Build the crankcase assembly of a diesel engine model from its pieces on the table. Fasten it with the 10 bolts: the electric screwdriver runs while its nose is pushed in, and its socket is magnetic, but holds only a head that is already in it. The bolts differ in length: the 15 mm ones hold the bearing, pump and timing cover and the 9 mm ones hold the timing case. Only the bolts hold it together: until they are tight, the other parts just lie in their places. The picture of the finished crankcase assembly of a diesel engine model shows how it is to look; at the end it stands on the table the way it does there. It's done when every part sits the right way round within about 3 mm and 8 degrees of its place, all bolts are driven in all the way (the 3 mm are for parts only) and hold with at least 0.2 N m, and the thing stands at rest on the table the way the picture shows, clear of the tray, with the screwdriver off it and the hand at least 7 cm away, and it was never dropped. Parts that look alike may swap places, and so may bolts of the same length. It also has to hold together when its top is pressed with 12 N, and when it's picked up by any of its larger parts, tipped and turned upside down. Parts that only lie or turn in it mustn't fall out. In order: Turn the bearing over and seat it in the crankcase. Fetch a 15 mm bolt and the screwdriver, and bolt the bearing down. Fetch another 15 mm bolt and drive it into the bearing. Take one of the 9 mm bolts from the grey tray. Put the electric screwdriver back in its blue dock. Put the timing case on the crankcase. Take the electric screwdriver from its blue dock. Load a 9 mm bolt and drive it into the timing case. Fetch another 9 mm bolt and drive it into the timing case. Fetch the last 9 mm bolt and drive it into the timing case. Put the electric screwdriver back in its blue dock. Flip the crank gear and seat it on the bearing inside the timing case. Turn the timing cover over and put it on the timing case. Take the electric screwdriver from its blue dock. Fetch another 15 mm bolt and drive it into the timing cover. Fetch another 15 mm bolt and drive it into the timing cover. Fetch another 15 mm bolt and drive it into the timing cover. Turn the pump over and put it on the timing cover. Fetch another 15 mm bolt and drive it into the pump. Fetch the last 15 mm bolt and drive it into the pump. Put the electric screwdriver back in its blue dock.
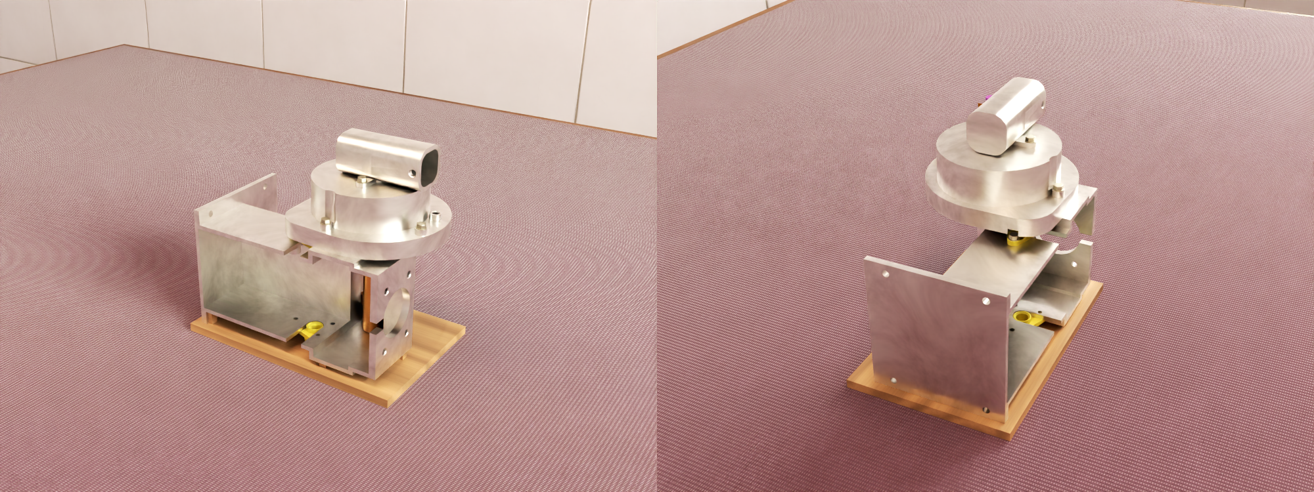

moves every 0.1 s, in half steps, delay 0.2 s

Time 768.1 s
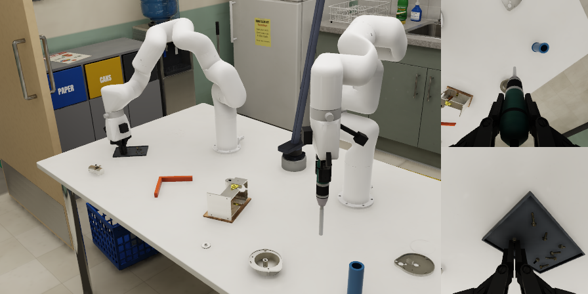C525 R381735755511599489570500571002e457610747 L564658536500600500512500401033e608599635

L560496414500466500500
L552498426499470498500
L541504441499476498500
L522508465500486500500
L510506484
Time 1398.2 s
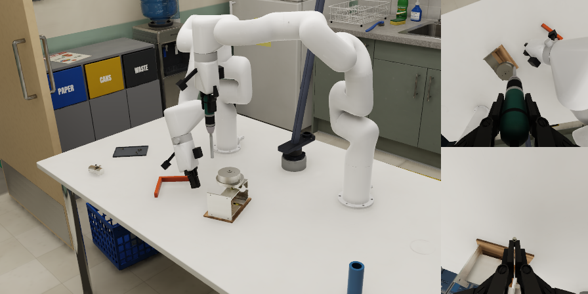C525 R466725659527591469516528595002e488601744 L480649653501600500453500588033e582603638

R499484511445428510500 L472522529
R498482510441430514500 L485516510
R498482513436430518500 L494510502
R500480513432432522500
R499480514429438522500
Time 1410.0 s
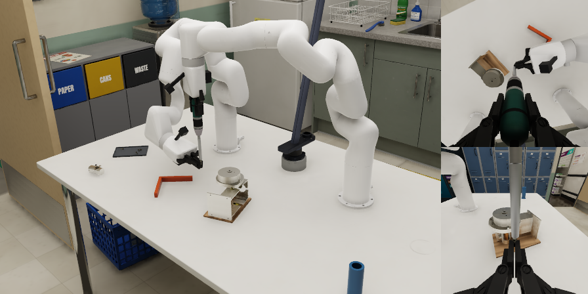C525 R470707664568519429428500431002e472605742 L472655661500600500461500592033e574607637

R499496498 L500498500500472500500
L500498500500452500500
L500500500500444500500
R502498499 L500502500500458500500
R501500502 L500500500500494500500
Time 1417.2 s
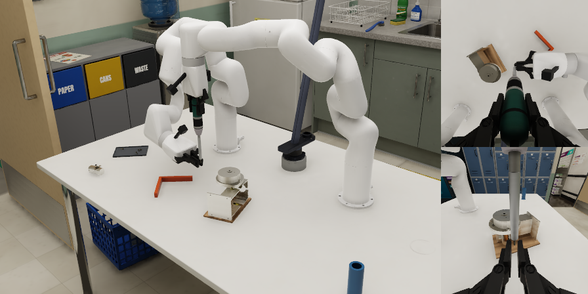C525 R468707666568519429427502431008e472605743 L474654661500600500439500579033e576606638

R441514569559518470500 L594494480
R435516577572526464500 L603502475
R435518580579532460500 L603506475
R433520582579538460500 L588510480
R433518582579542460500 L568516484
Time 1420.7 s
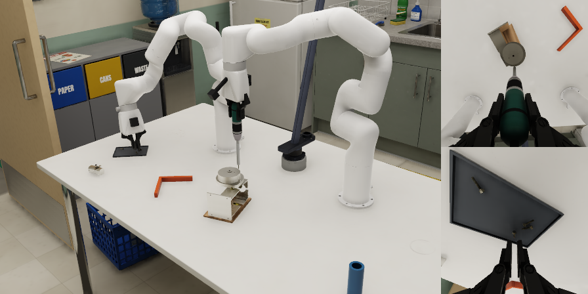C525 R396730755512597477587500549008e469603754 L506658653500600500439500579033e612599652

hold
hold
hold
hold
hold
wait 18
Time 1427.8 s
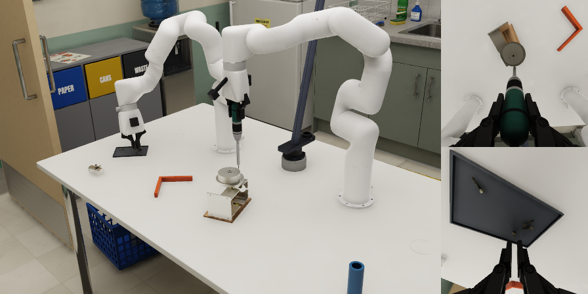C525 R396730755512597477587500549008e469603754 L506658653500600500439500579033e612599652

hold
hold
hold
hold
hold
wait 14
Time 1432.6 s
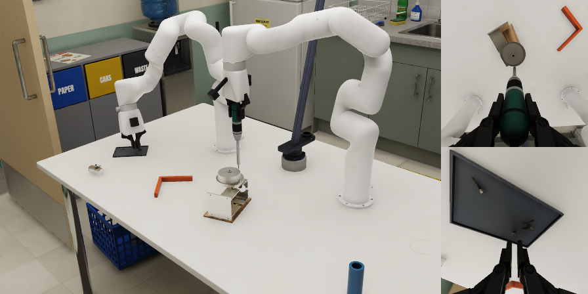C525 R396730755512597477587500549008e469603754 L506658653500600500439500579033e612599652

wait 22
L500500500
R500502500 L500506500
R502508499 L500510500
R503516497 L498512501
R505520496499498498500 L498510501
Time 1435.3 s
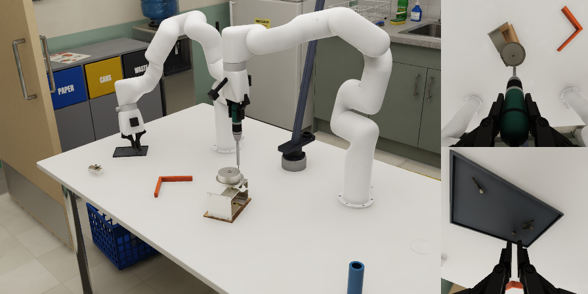C525 R396730755512597477587500549008e468604754 L506659653500600500439500579033e612599652

R503518495 L500508500
R502516496 L500502500
R502512496 L500500500
R502508499 L500502500
hold
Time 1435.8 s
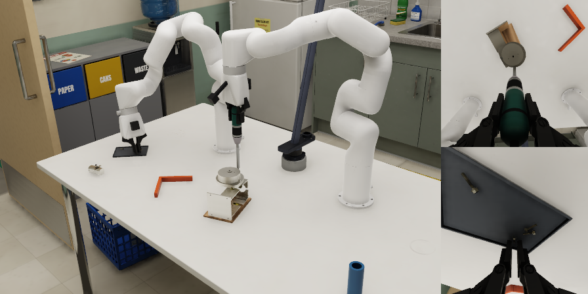C525 R397735754513596477587500550008e465605752 L506661653500600500439500579033e612599652

R502504499 L500502500
L500500500
hold
R502504499500500500500 L501500502
L501502502
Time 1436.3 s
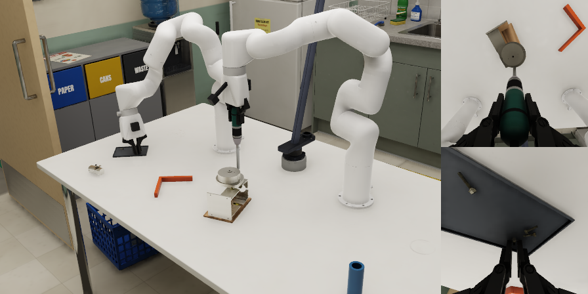C525 R397735754513596477587500549008e466605752 L506662653500600500439500579033e612599652

hold
L498500501
hold
hold
hold
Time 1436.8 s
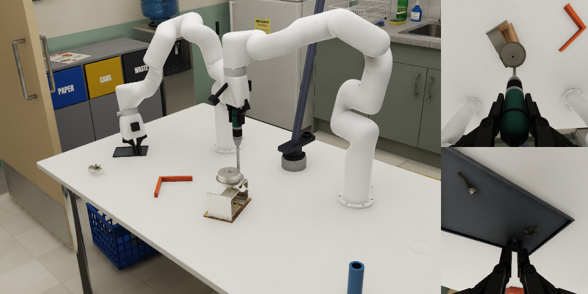C525 R397735754513597477587500549008e466605752 L506663654500600500439500579033e612599652

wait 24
R502504499500500500495
hold
hold
hold
hold
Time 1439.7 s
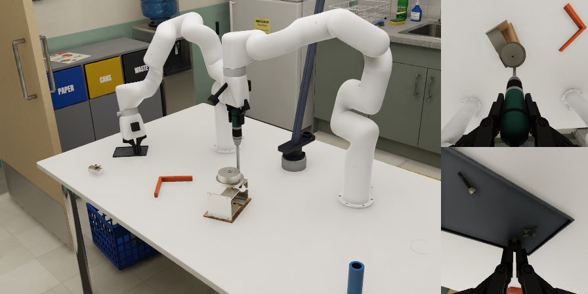C525 R397735754512597477587500549002e466605752 L506663654500600500439500579033e612599652

hold
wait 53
R502500499 L500500500
R503492497499496498500
R508478491496490501500 L500502500
R516466478491476502500 L500502500
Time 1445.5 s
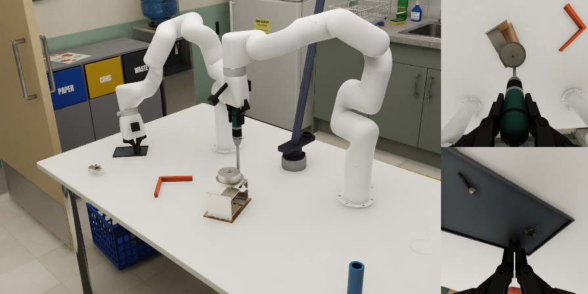C525 R398735754513596477587500550002e466605753 L506663654500600500439500579033e612599652

R534466457481452503500
R554470435473430505500 L500502500
R565474423465418509500
R567476416461412513500 L502502499
R573478413455410515500 L500504500
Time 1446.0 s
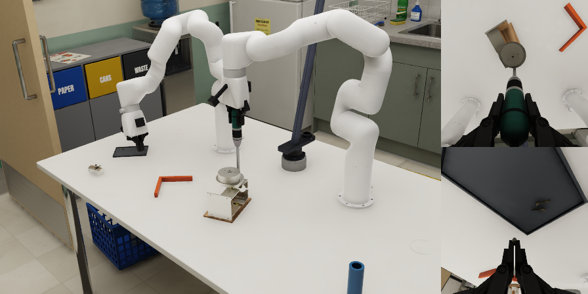C525 R406727743520593469561513578002e475601757 L506664654500600500439500579033e612599651

R568478417453414516500 L500506500
R570480416450414519500 L500510500
R572478412446416523500 L502512499
R570478416443422526500 L500512500
R569478414441424527500
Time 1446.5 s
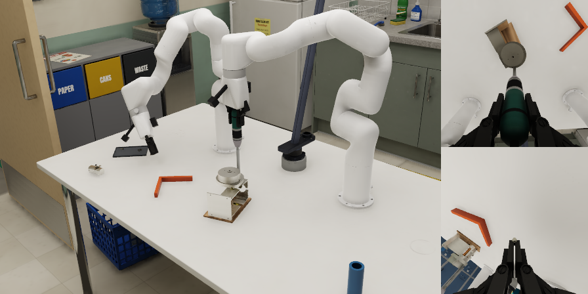C525 R424722721536582456485552584002e481600758 L506664654501600500439500579033e612599651

R569478411437426531500
R569478411435430532500
R570478413432432535500
R570478416431438536500
R568478417429442537500
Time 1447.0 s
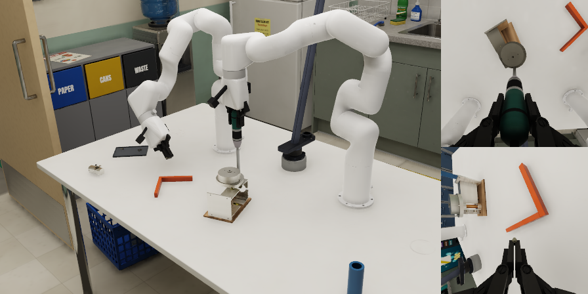C525 R442716698550566444429568518002e483599756 L506664654501600500439501579033e612599651

R571478414426444540500
R566480417426450540500
R565484423431458536500
R559490431442468531500
R548498445460480521500
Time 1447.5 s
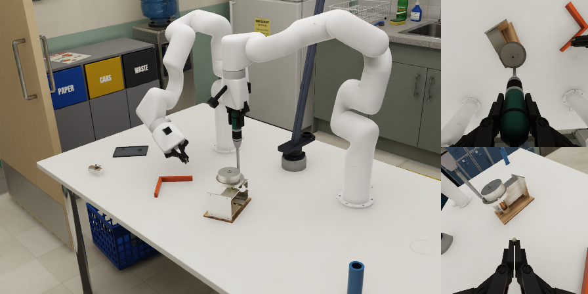C525 R460710676560547436421526445002e481600751 L506665654501600500439501579033e612599651

R533504461478490511500
R517508477493498504500
R509506487
hold
R499502498
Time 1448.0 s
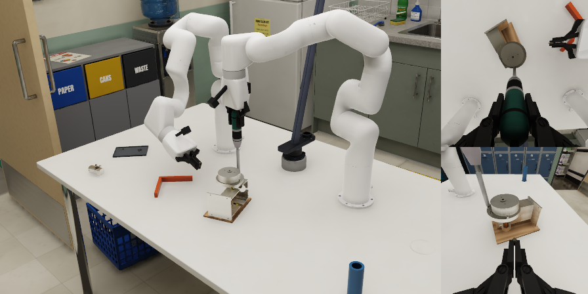C525 R469710665564539434428500431002e480601746 L506665654501600500439501579033e612599651

hold
hold
hold
hold
hold
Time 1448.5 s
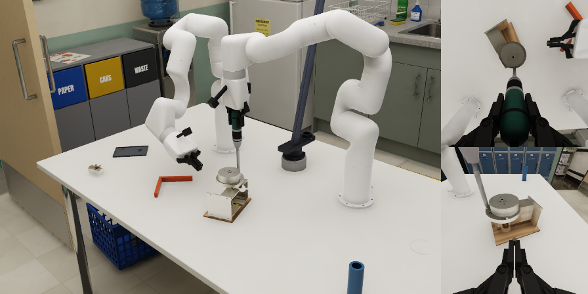C525 R470711664563539433427500431002e480601746 L506665654501600500439501579033e612599651

hold
hold
hold
hold
hold
hold
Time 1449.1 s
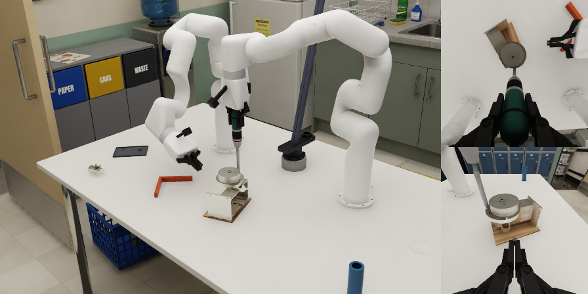C525 R469711664563539433427500431002e480601746 L506665654501600500439501579033e612599651

hold
hold
hold
hold
hold
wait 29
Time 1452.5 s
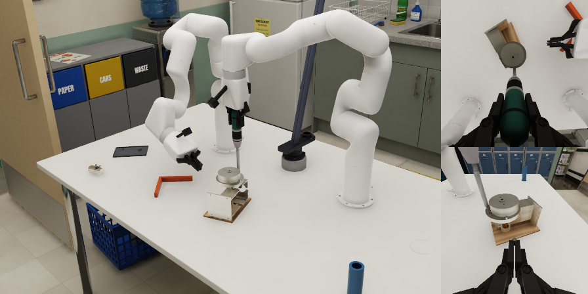C525 R469711664563539433427500431002e480601746 L506665654501600500439500579033e612599651

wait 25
L503508500
L503510500
hold
L500510500
hold
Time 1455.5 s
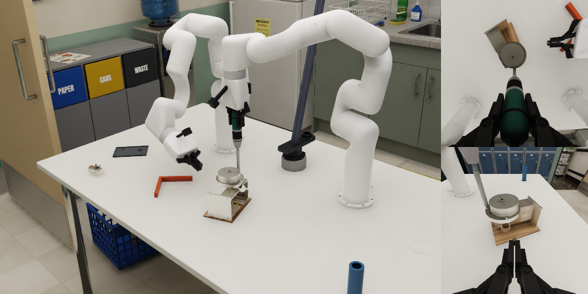C525 R469711664563539433427500431002e480601746 L506665654500600500439500579033e612599652

L502510499
hold
L502510499
hold
hold
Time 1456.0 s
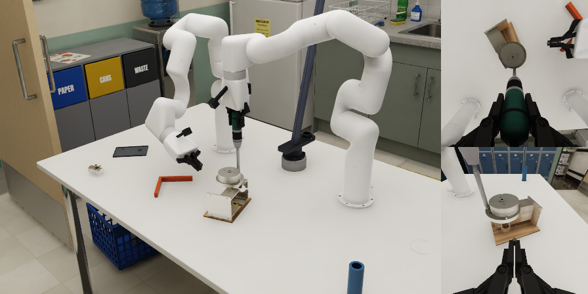C525 R469711664563539433427500431002e480601746 L506665653500600500439500579033e612599652

L500510500
hold
hold
hold
hold
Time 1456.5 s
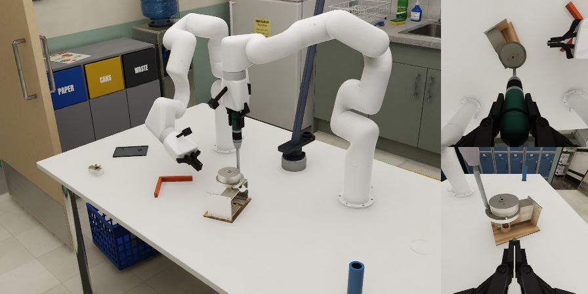C525 R469711664563539433427500431002e480601746 L506665653501600500439500579033e612599651

L503510500
hold
hold
hold
hold
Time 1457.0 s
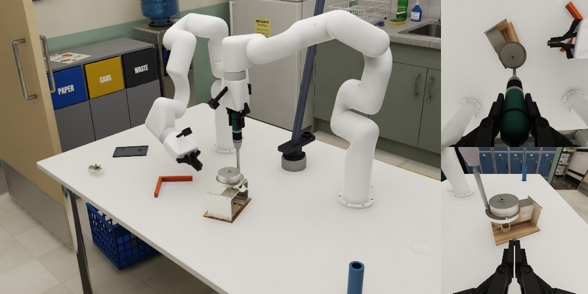C525 R469711664563539433427500431002e480601746 L506666654500600500439500579033e612599652

L500510500
hold
hold
hold
L502510499
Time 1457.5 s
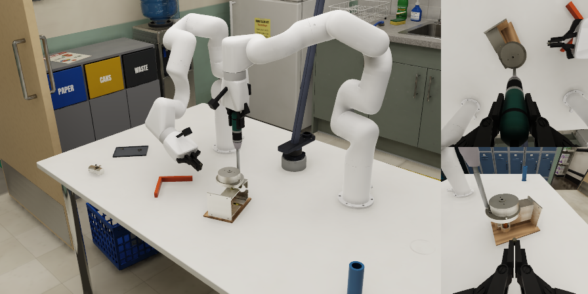C525 R469711664563539433427500431002e480601746 L506666653501600500438500579033e612599651

hold
hold
L501510502
hold
hold
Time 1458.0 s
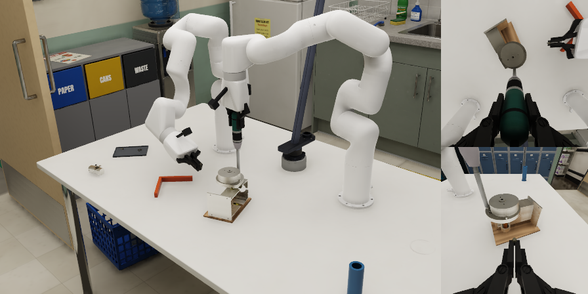C525 R469711664563539433427500431002e480601746 L506666653500600500439500579033e612599651

hold
hold
hold
hold
L502508499
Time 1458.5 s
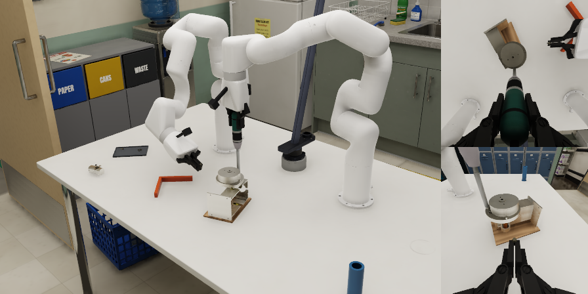C525 R469711664563539433427500431002e480601746 L506666654500600500439500579033e612599651

L502504499
L502500499501498502500
L500498500500494500500
L500498500500490500500
L500500500500490500500
hold
L500500500500498500500
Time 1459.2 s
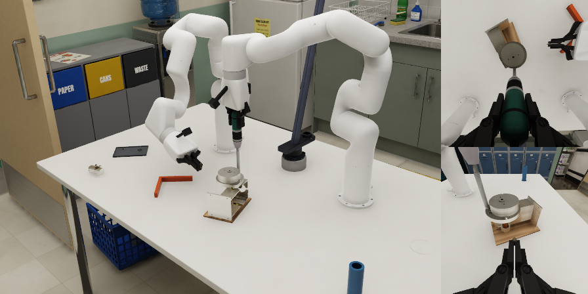C525 R469711664563539433427500431002e480601746 L506665653500600500434500576033e612599652

hold
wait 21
L501500502
hold
L501498502
L501496502
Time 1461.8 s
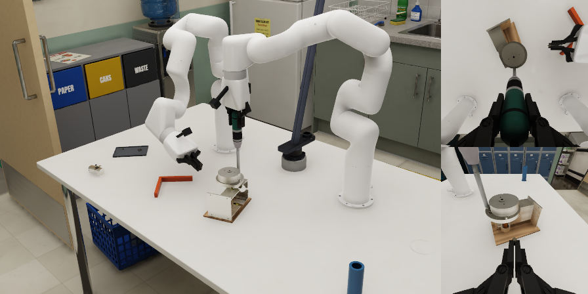C525 R469711664563539433427500431002e480601746 L506665654500600500434500575033e613599652

L501494502
L500492500
L500490500
hold
hold
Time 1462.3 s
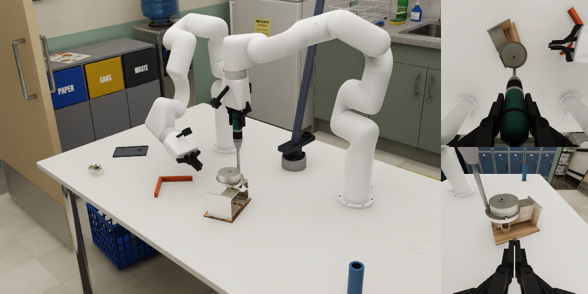C525 R469711664563539433427500431002e480601746 L506664654500600500434500575033e613599652

hold
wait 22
L500496500
L500494500
L500486500
L500474500
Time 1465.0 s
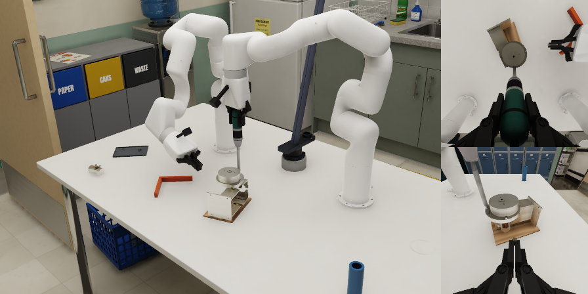C525 R469711664563539433427500431002e480601746 L506664654500600500434500575033e613599652

L499466498
L499470498
L500482500
hold
hold
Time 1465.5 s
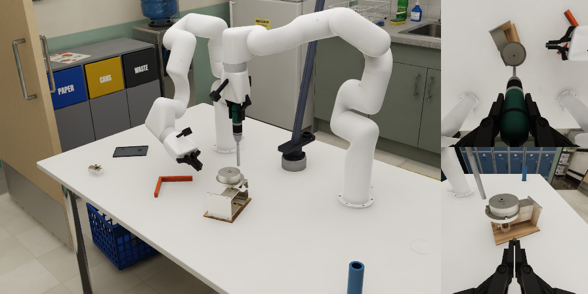C525 R469711664563539433427500431002e480601746 L506658654500600500434500575033e613599652

hold
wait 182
L497496500
L493496501
L476494505
L457490511
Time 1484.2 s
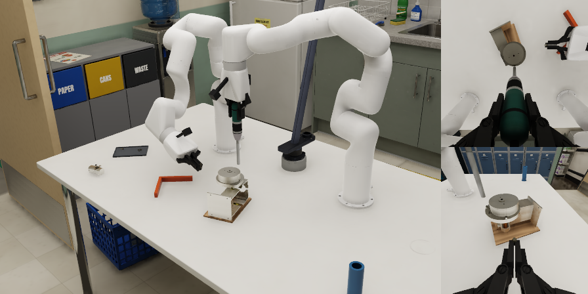C525 R469711664563539433427500431002e480601746 L505657654500600500434500575033e612599651

L434486515
L418482518
L408482519
L406482520
L415490518
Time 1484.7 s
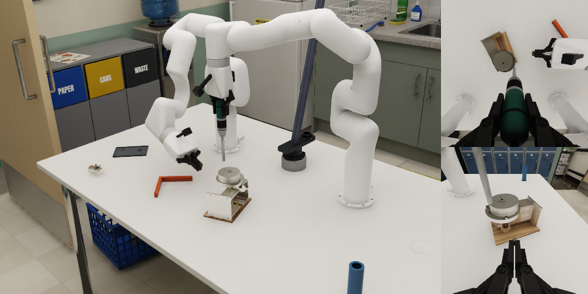C525 R470711664563539433427500431002e480601746 L486654658500600500434500575033e593600642

L428496515
L449504512
L474508507
L490506504
hold
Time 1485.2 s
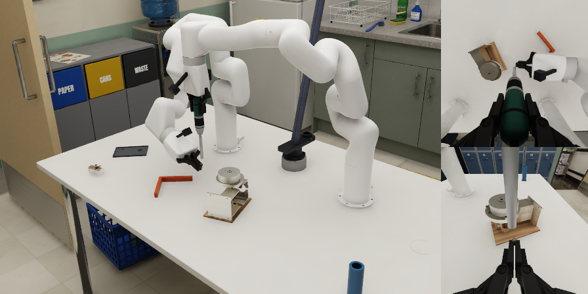C525 R469711664563539433427500431002e480601746 L472655661500600500434500575033e574607637

L500500500
hold
hold
hold
hold
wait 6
